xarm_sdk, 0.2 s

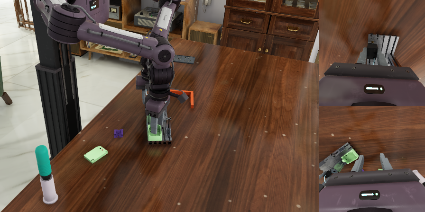R 525 -302 172, -1 0 -100, -1 -100 0, 47. L 368 2 61, 0 1 -100, 90 44 0, 28. Base. Camera 844 -1202 873, -28 79 -54, 93 36 4
right.set_servo_cartesian([524.9, -302.5, 172.2, 179.9, 0.3, -0.8])
right.set_gripper_position(364)
left.set_servo_cartesian([368.2, 1.9, 61.1, 179.9, -0.4, 115.8])
left.set_gripper_position(213)
base.move(0.0, 0.0, 0.0)

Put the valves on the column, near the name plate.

right.set_servo_cartesian([525.1, -302.5, 172.0, 179.9, 0.3, -0.8])
left.set_servo_cartesian([368.5, 2.3, 59.5, 179.8, -0.5, 115.7])
left.set_gripper_position(329)
